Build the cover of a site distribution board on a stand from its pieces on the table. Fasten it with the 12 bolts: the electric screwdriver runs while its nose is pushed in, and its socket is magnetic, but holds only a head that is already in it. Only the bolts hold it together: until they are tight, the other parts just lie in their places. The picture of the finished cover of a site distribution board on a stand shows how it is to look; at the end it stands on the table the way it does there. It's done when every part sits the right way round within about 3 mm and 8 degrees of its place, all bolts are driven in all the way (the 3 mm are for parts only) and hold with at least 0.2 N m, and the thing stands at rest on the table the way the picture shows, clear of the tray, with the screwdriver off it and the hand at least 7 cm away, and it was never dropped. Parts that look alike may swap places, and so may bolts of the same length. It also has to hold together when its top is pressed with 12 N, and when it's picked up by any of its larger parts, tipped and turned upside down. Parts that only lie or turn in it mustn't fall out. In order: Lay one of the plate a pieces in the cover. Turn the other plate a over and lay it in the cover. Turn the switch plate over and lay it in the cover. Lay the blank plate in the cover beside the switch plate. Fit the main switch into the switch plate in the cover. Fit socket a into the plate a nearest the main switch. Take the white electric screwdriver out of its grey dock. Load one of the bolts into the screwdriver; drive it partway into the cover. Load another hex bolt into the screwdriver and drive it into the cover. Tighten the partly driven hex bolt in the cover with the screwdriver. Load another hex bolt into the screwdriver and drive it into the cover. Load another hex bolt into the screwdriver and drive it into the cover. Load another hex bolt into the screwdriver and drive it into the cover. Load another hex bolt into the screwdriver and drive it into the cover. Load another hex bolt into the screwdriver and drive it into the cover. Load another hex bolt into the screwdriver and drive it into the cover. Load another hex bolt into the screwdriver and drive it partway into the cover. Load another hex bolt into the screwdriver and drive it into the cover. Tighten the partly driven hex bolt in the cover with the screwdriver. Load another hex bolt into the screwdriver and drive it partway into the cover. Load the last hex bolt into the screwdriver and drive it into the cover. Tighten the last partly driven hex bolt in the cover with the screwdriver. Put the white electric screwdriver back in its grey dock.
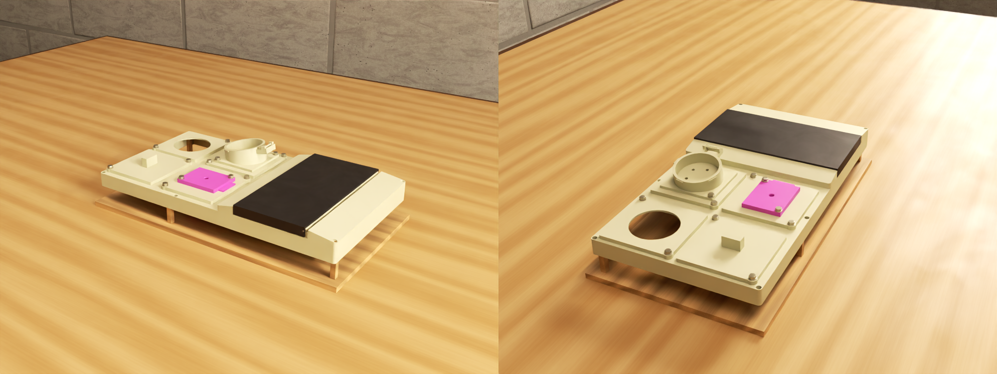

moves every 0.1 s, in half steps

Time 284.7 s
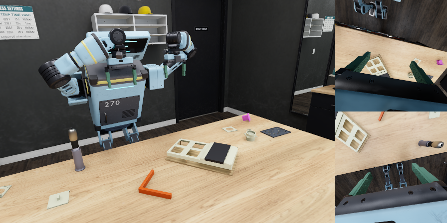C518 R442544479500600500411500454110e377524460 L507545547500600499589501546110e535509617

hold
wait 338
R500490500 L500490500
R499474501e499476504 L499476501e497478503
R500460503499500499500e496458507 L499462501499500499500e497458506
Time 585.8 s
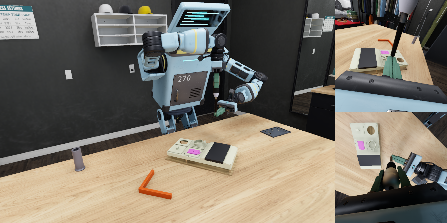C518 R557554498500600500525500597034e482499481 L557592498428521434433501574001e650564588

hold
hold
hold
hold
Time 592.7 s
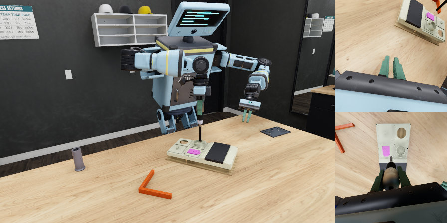C518 R530578460500600500525500597034e456514478 L605611512466578447409485538012e662543603

R482542475 L571526520531482488500e504476496
R494536492 L571526520531482488500
R500522503 L573522521532484486500
R502510504 L573524527532484486500
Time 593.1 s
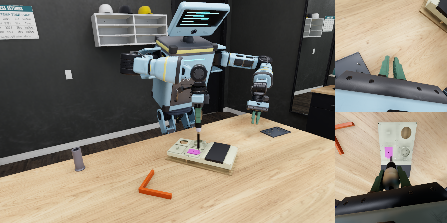C518 R529585459500600500525500597034e455518477 L621616516479591464403487522012e663539602

R501502501 L574524526532482486500
R501502501 L576524524532482486500
L573524521532482486500
L570526522532482486500e493494469
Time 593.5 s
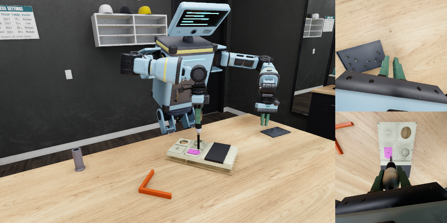C518 R529585459500600500525500597034e455519477 L637622521492599485400493506012e663538599

R500500500 L566532520529484486500
R503500500 L559536519525486488500
L536542514518490492500
R501500501 L514538505
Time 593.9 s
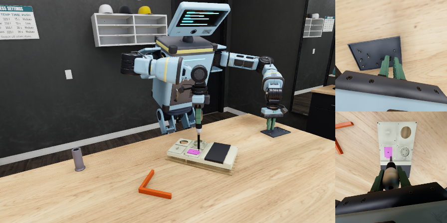C518 R530585459499600500525500597034e456519477 L647630525500600500400500497012e661539593

R499500501501500499500 L501524501
L499510499
L499504499
R500502500
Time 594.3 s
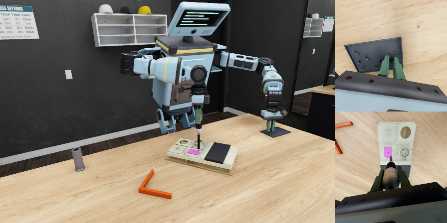C518 R529585459500600500525500597034e455519477 L647632525500600500400500497012e660541592

R501502501
hold
hold
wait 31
R501502501
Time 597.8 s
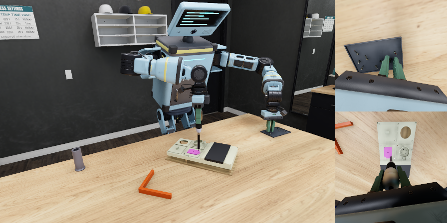C518 R529585459500600500525500597034e456519477 L647632525500600500400500497012e660541592

L500504500500502500500
L500508497
R501502501 L500508497
R503502503 L500506500
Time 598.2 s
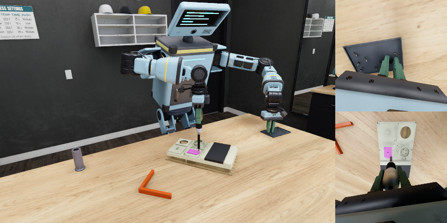C518 R530585459500600500525500597034e456519477 L647633524500600500400500498012e660541591

L501506501
R503500503 L501508501
L500506500
L497504500500500500488
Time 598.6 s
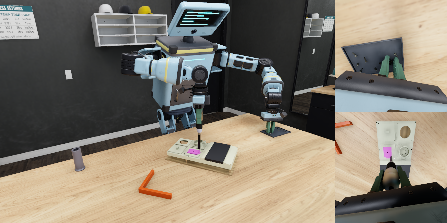C518 R530586459500600500525500597034e456519477 L647635524500600500400500498012e659542591

R499498499
hold
R499500499
hold
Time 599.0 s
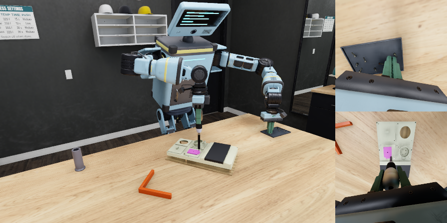C518 R530586459500600500525500597034e456519477 L647635524500600500400500498001e659542591

hold
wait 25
R500500500
hold
R500502500
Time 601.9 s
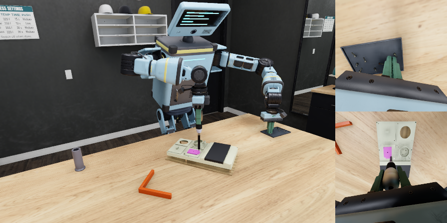C518 R530586459500600501525499597034e456519477 L647635524500600500400500498001e659542591

hold
R499500501
R499500501
hold
R500500500
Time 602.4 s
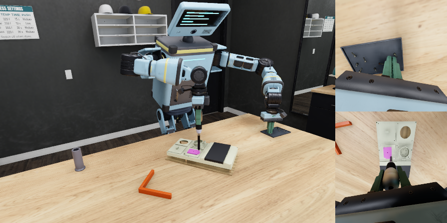C518 R530587459500600500525500597034e455520477 L647635524500600500400500498001e659542591

R500500500
hold
R500500500
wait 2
R501500499
hold
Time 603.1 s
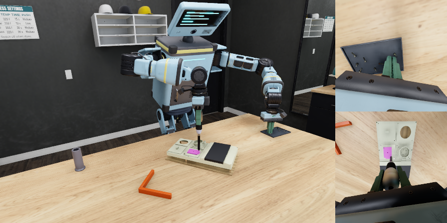C518 R530587459500600501525499597034e456520477 L647635525500600500400500498001e659542591

R500500500
hold
hold
R500500500
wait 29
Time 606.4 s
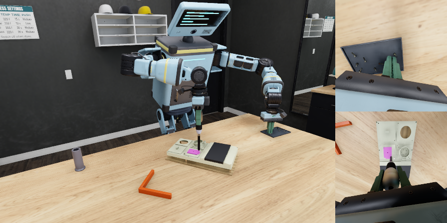C518 R530587459500600500525500597034e456520477 L647635525500600500400500498001e659542591

R500502500 L500496500
R500504500 L494478497501498501500
R500506500 L483462495506494505500
R500510500 L462460494515488511500
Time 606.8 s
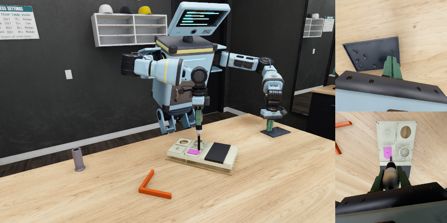C518 R530587459500600500525500597034e456520477 L644629524497600503400497495001e660541591

R500514500 L443464491522484515500
L434472488525480518500e483494451
R499508499e500496500 L434478485525478518500
L436478484525478518500
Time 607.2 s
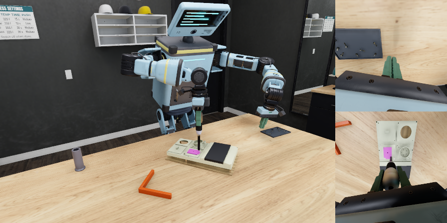C518 R530588459500600501525499597034e456520477 L630623521483597519403487478001e656540581

L437474482525478518500
L436478484525480518500
L434478482523480519500
L436478484523478519500
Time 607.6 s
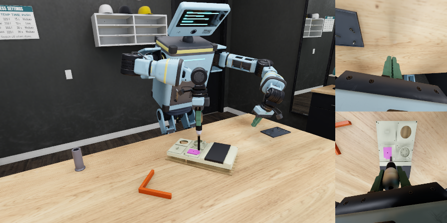C518 R530588459500600501525499597034e456519477 L616618518466588532410480461001e650542572

R500508500 L437478482525478518500
L436478481525478518500
R499510499 L434478480523480519500
L437478480523480519500
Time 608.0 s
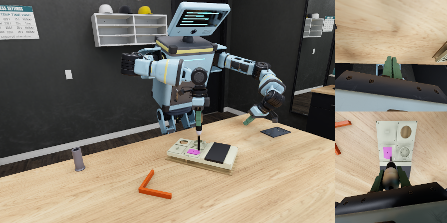C518 R530588459500600501525499597034e456519477 L602614514449576540421477443001e643545564

R500508500 L437476480525478518500
L437474480525478518500
R500508500 L436474481523478519500
L437476480522478518500
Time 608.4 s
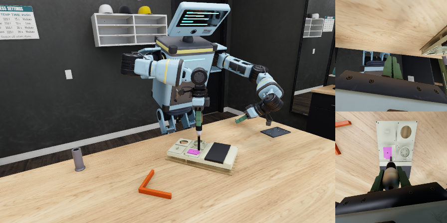C518 R530588459500600500525500597034e456519477 L589608510433560543435479427001e637549559

L437474480525478518500
L437474480525480518500
R500510500 L436472478523480519500
L438472478523478519500
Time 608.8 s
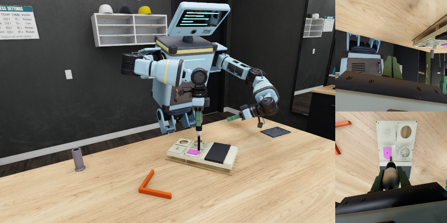C518 R530588459500600500525500597034e456519477 L575602506419542541449486415001e630554556

L441472478523478519500
L441474478525478518500
L441476478523478516500
L448480479519482515500
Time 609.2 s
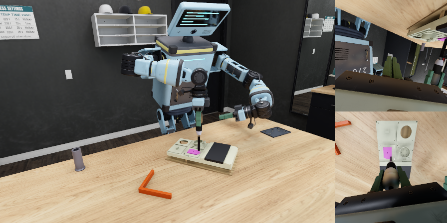C518 R530588459500600500525500597034e456520477 L562597501409525533465496407001e627558555

L460484482516486512500
L480490489
R499508501 L494494497
hold
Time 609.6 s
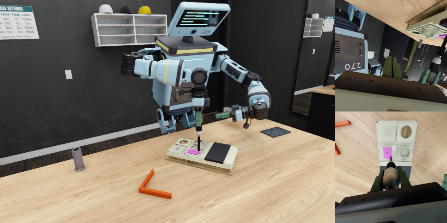C518 R530589459500600500525500597034e456520477 L558594499407520530469500405001e625560555

R500510500
L500500500
R500508500
hold
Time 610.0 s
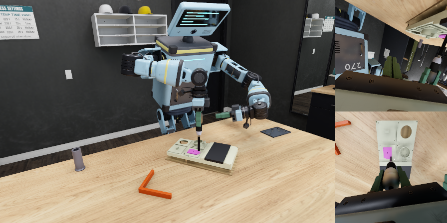C518 R530589459500600500525500597034e456520477 L558594499407520530469500405001e625560555

hold
hold
hold
hold
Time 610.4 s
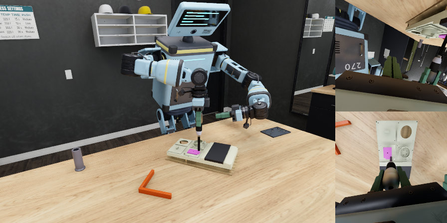C518 R530589459500600500525500597034e456520477 L558594499407520530469500405001e625560555

hold
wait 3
R499504501
R500498503499500501500
R503498508494500503500 L499500499
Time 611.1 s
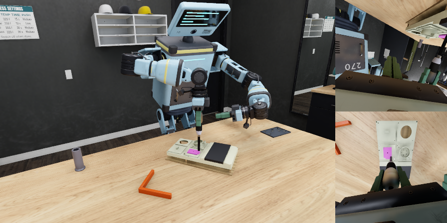C518 R530588459500600500525500597034e456519477 L558594499407520530469500405001e625560555

R509500517489500506500
R515502522483500512500
R519504526481500515500
R521506528481502515500
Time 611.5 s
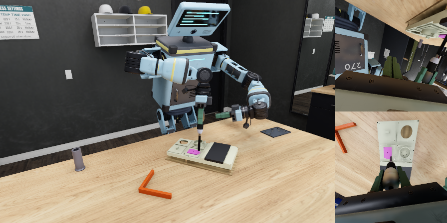C518 R533588464492599487525515596034e462517476 L558594499407520530469500405001e625560555

R521506528481500515500
R521508528481500515500
R518510528479500513500
R518512528479500513500
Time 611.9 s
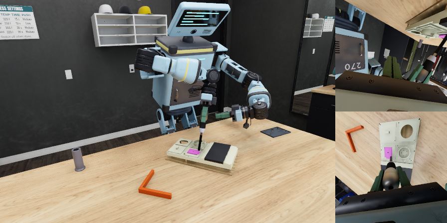C518 R537590469480594471522533592034e475516476 L558594499407520530469500405001e625560554

R516512526481500515500
R515512522484500515500
R513510521483500512500
R511506518488500510500e546498510
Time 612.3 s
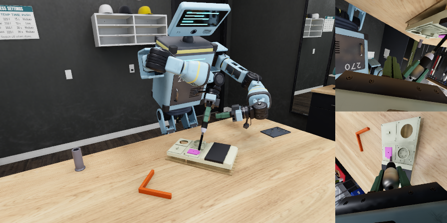C518 R540593474471586457518549586034e487516478 L558594499407520530469500405001e625560554

R508498512492500506500
R506486505
R504472504
R506458508504500498500
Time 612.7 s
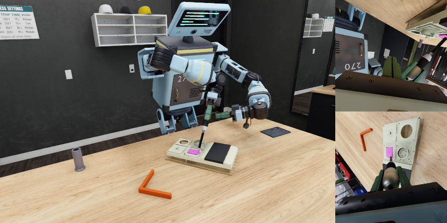C518 R541590476468583454516552584034e491514479 L558594499407520530469500405001e625560555

R512442519511500494500
R518430530517500488500
R527424539522500485500
R531424543525500482500
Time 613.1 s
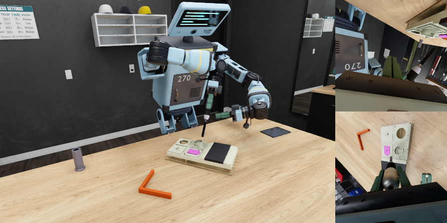C518 R545576482475590465520540589034e487508479 L558594499407520530469500405001e625560555

R534428545526500481500
R533432547528500482500
R531434546528500482500e489480503
R531436543526500481500
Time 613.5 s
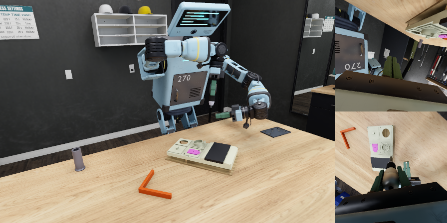C518 R552561492489598484524518595034e484504480 L558594499407520530469500405001e625560555

R528442540525500482500
R524462533521500487500
R515488522514500491500
R508506512507500496500
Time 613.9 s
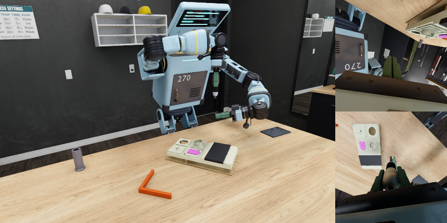C518 R557553499499600499525501597034e483503480 L558594499407520530469500405001e625560555

hold
hold
hold
hold
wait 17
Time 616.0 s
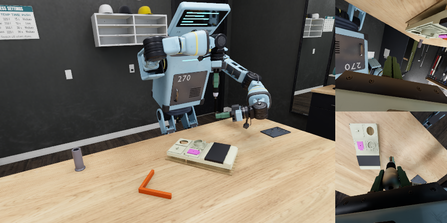C518 R557554500500600500525500597034e483504480 L558594499407520530469500405001e625560555

L497496500
L494492500
L494492500
L496494502
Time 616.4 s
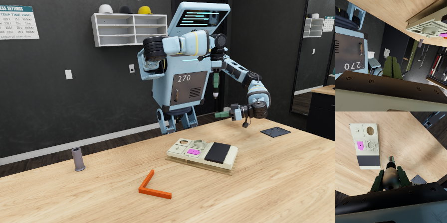C518 R557554500500600500525500597034e483504480 L557593499407520530469500405001e625559554

L499496501
hold
L500496500
R500500500500498500500
